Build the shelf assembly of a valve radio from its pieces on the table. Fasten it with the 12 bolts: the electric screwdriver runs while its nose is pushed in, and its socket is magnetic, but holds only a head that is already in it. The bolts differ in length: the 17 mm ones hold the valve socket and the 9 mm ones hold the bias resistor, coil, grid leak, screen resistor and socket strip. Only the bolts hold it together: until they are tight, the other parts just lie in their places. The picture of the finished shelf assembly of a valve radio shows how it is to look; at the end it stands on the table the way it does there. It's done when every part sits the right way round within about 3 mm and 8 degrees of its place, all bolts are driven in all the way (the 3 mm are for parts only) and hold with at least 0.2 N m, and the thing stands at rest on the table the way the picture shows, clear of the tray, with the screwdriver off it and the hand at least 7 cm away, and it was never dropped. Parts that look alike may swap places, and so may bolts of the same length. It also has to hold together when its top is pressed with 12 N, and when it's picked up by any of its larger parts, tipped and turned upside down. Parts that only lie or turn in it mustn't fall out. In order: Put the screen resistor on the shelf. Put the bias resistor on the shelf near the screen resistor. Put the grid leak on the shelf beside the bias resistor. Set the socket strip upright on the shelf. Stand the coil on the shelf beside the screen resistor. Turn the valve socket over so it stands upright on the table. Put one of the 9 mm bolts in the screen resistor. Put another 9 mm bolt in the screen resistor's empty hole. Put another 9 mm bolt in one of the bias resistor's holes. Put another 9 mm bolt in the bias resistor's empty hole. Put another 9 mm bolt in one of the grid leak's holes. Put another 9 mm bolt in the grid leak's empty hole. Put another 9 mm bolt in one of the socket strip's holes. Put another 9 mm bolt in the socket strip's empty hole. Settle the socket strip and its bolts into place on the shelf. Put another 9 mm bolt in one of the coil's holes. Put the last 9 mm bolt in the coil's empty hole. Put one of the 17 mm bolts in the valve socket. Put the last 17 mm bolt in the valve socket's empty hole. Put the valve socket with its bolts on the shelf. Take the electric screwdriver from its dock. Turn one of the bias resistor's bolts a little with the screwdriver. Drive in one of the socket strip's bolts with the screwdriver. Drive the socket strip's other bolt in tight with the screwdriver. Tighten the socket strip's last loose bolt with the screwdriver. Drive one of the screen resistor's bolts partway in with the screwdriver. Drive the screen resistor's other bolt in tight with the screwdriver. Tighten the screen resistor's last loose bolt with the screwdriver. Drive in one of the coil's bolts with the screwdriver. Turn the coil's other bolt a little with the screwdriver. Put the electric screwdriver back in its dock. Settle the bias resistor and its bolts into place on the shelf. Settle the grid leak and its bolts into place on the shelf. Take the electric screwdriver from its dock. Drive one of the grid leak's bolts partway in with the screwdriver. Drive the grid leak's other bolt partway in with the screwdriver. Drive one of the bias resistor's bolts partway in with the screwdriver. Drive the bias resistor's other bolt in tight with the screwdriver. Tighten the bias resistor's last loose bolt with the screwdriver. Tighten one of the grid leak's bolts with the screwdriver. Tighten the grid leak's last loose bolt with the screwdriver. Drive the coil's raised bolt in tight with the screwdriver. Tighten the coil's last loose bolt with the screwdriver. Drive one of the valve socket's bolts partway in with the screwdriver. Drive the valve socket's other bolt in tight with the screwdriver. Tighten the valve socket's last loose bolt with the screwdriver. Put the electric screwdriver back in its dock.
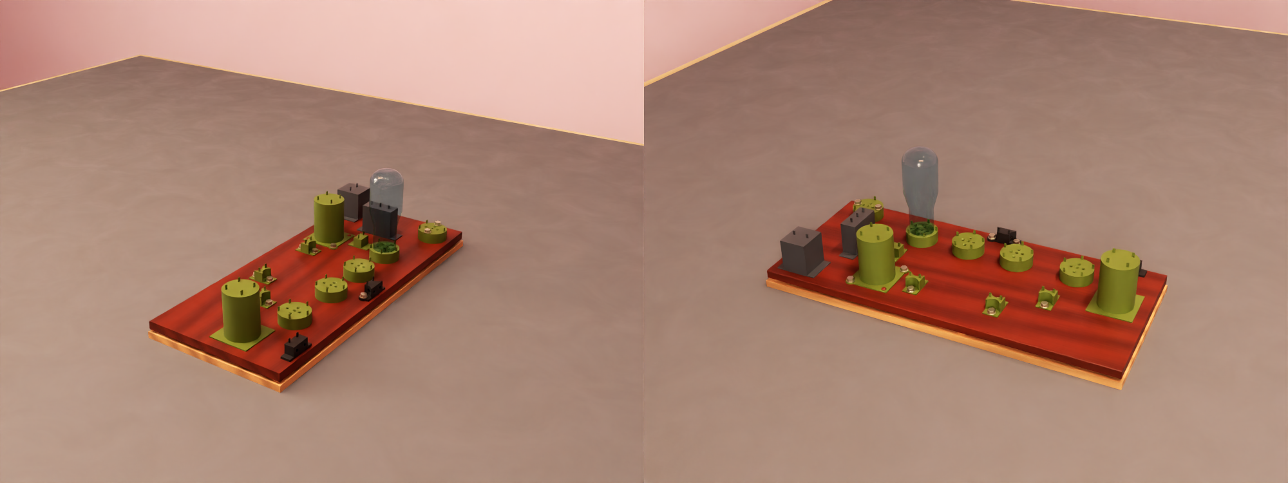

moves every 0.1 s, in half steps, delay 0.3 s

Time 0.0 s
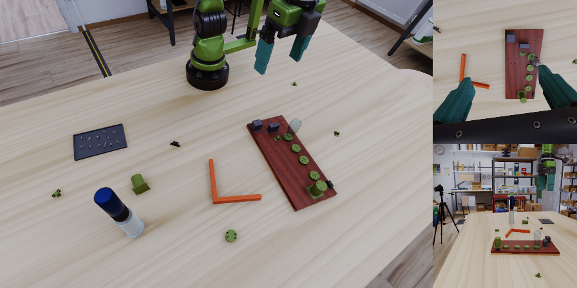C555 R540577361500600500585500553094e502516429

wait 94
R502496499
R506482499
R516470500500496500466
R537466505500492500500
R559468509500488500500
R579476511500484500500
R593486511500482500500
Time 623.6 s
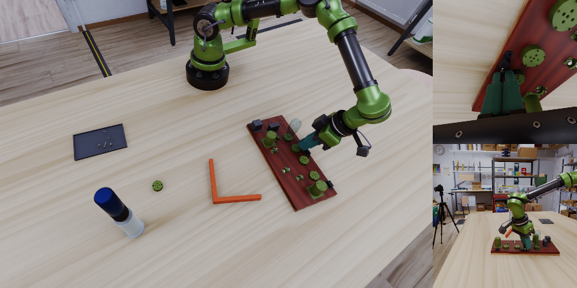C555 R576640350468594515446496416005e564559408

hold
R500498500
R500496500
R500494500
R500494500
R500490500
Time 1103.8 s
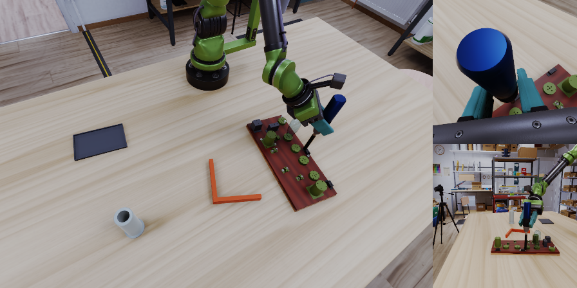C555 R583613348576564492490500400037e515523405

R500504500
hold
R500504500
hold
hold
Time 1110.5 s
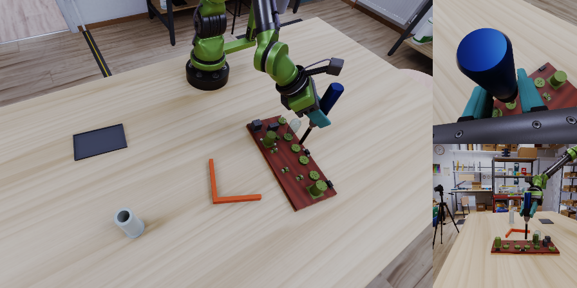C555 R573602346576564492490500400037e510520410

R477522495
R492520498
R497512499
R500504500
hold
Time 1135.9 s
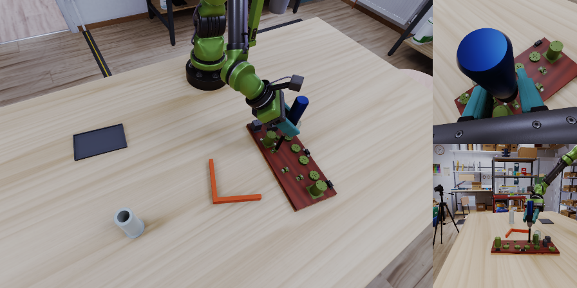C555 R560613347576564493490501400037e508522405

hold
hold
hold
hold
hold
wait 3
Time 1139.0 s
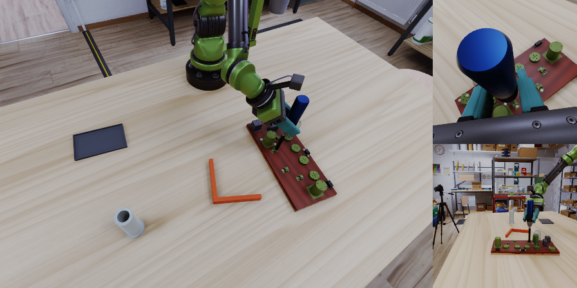C555 R560613347576564493490501400037e508522406

hold
hold
hold
hold
hold
hold
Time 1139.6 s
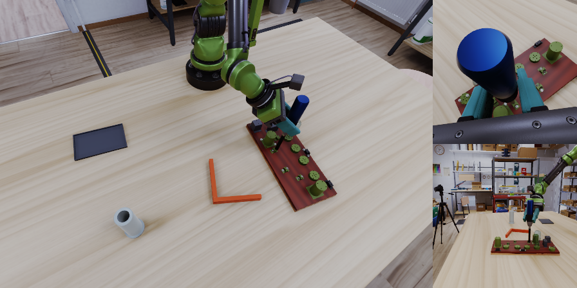C555 R560613347576564493490501400037e508522406

hold
hold
hold
hold
hold
hold
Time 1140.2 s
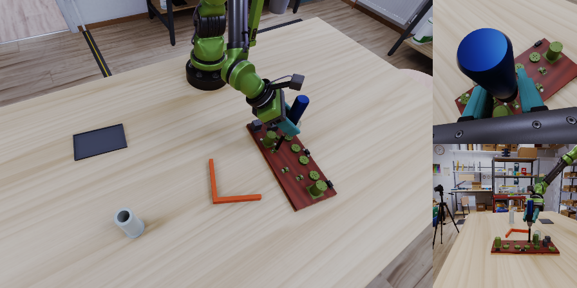C555 R560613347576564493490501400037e508522406

hold
hold
hold
hold
hold
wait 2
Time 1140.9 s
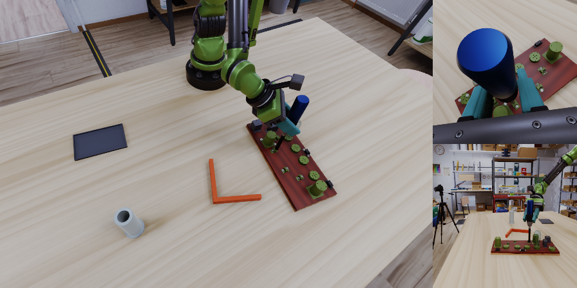C555 R560613347576564493490501400037e508522406

hold
hold
hold
hold
hold
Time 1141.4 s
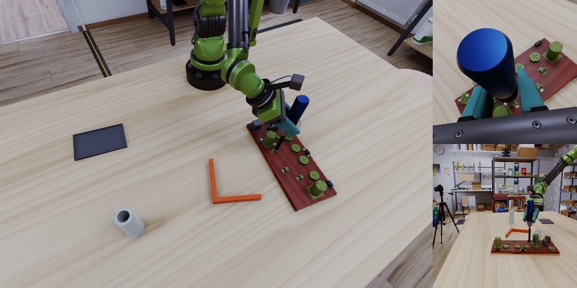C555 R560613347576564493490501400037e508522406

hold
hold
hold
hold
hold
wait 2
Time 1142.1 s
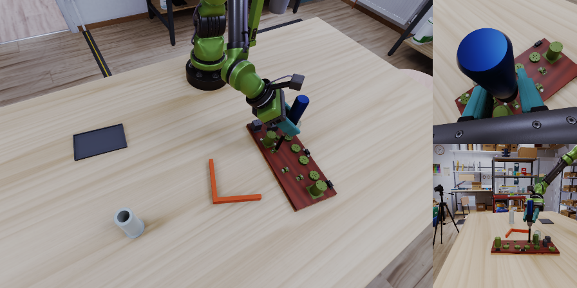C555 R560613347576564493490501400037e508522406

hold
hold
hold
hold
hold
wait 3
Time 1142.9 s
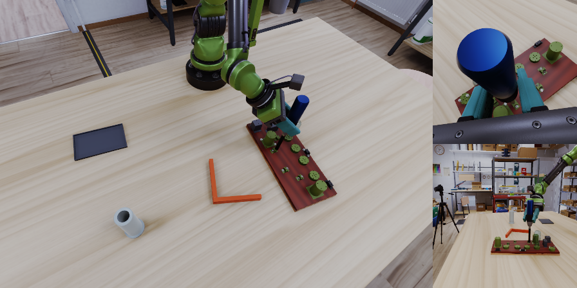C555 R560613347576564493490501400037e508522406

hold
hold
hold
hold
hold
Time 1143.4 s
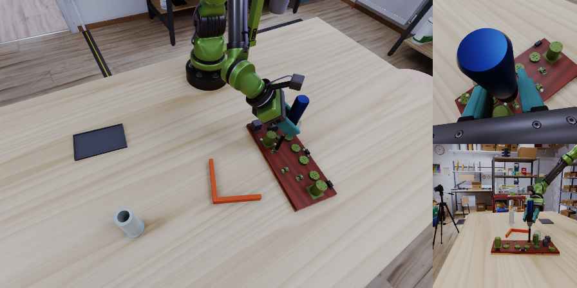C555 R560613347576564493490501400037e508522406

hold
hold
hold
hold
hold
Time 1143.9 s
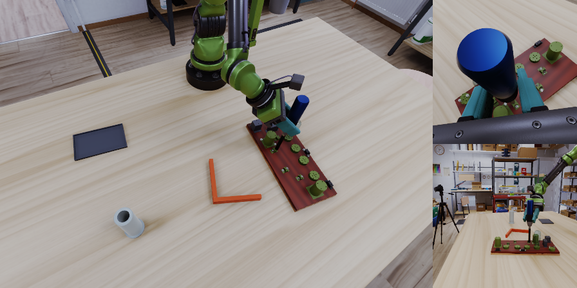C555 R560613347576564493490501400037e508522406

hold
hold
hold
hold
hold
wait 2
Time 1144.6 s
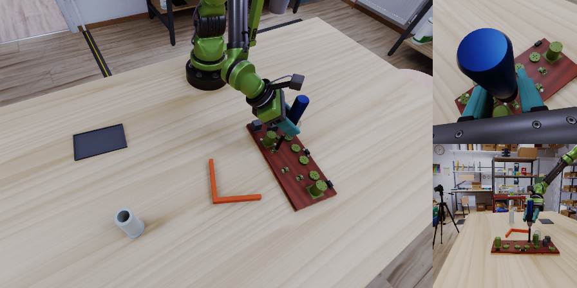C555 R560613347576564493490501400037e508522406

hold
hold
hold
hold
hold
hold
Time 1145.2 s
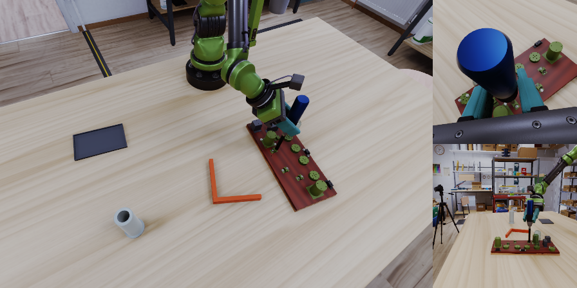C555 R560613347576564493490501400037e508522406

hold
hold
hold
hold
hold
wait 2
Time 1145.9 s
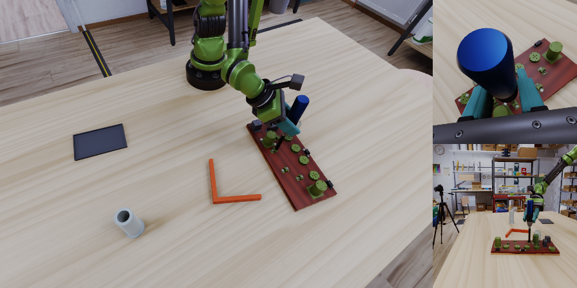C555 R560613347576564493490501400037e508522406

hold
hold
hold
hold
hold
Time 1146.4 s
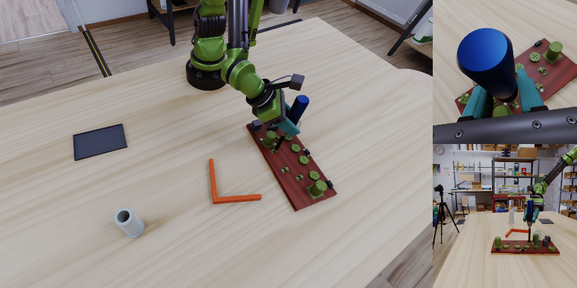C555 R560613347576564493490501400037e508522406

hold
hold
hold
hold
hold
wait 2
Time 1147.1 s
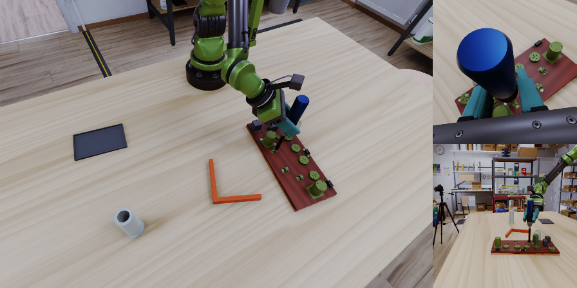C555 R560613346576564493490501400037e508522406

hold
hold
hold
hold
hold
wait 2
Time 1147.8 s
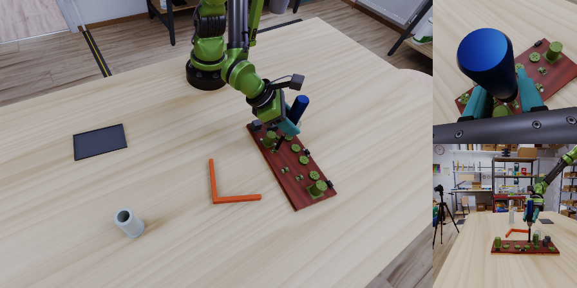C555 R560613346576564493490501400037e508522406

hold
hold
hold
hold
hold
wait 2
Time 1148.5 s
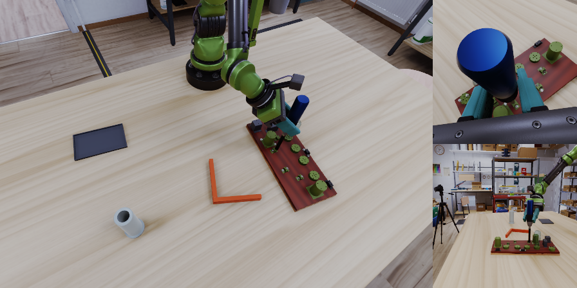C555 R560613346576564493490501400037e508522406

hold
hold
hold
hold
R500500500
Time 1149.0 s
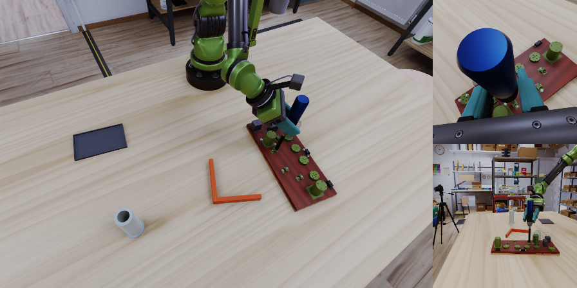C555 R560613346576564493490501400037e508522406

hold
R500500500
R502500499
hold
R501498497
hold
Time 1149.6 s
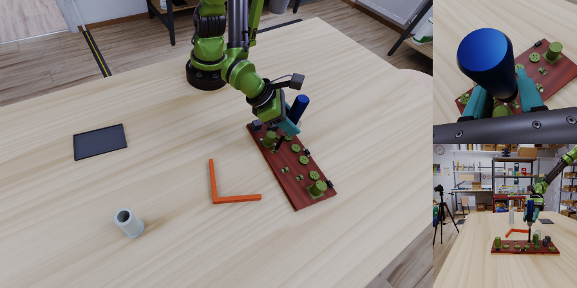C555 R560613347576564493490501400037e508521406

R498500496
R498500496
hold
hold
hold
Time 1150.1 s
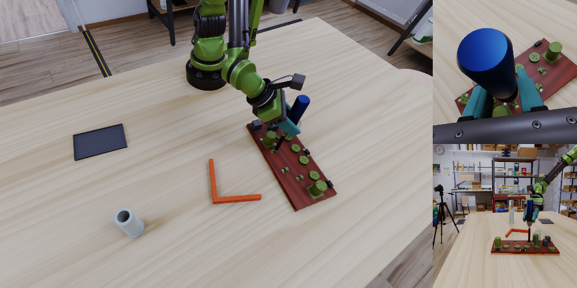C555 R560612346576565494490502400037e508522406

hold
hold
hold
hold
hold
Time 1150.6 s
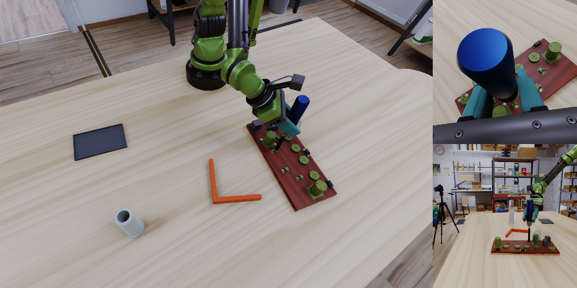C555 R560612346576564494490502400037e508522405

hold
hold
hold
hold
hold
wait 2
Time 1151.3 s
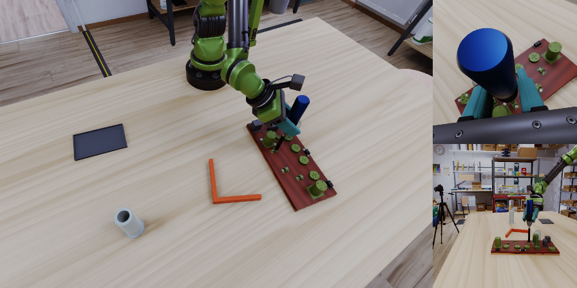C555 R560612346576564494490502400037e508522405

hold
hold
hold
hold
hold
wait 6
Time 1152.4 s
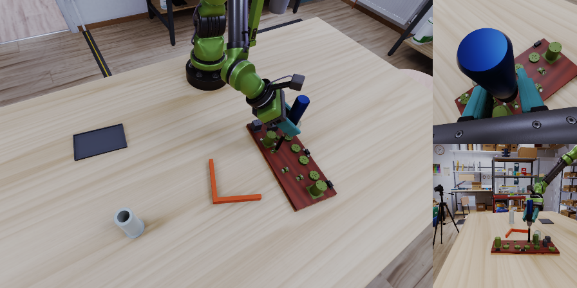C555 R560612346576564494490502400037e508522405

hold
hold
hold
hold
hold
hold
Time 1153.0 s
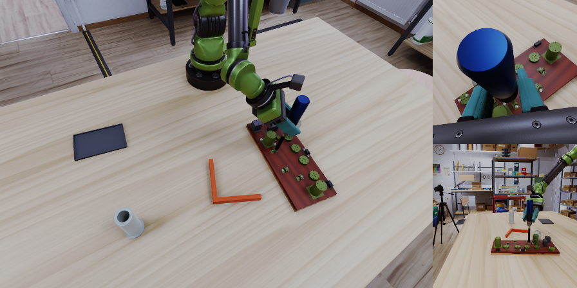C555 R560612346576564494490502400037e508522405

hold
hold
hold
hold
hold
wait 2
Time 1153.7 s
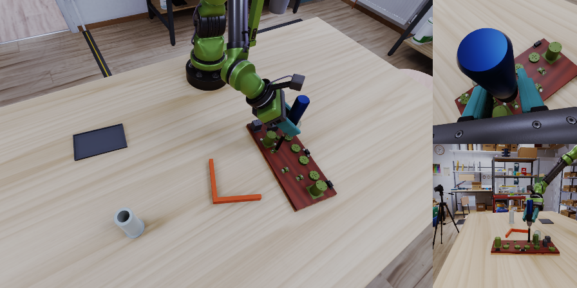C555 R560612346576564494490502400037e508522405

hold
hold
hold
hold
hold
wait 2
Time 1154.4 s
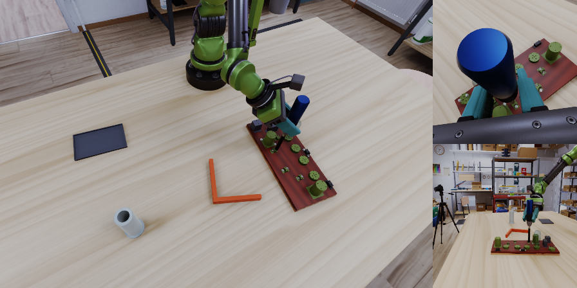C555 R560612346576564494490502400037e508522405

hold
hold
hold
hold
hold
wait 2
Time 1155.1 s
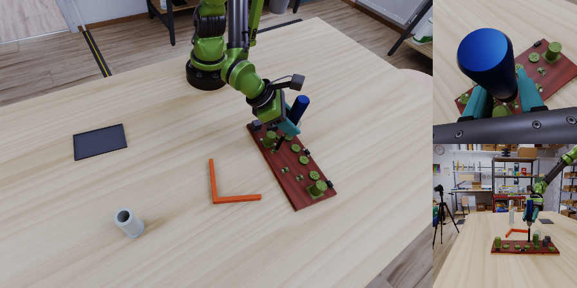C555 R560612346576564494490502400037e508522405

hold
hold
hold
hold
hold
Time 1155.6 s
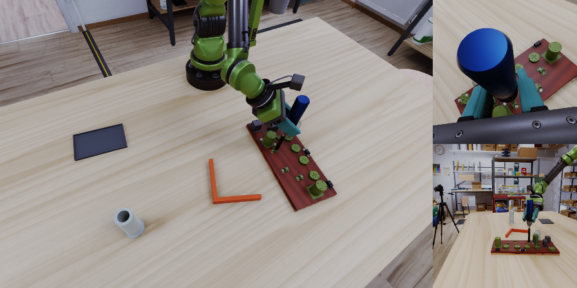C555 R560612346576564494490502400037e508522405

hold
hold
hold
hold
hold
hold
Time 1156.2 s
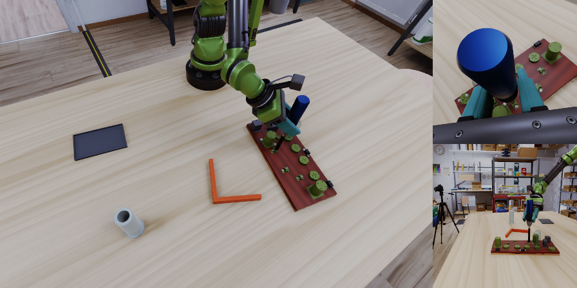C555 R560612346576564494490502400037e508522405

hold
hold
hold
hold
hold
hold
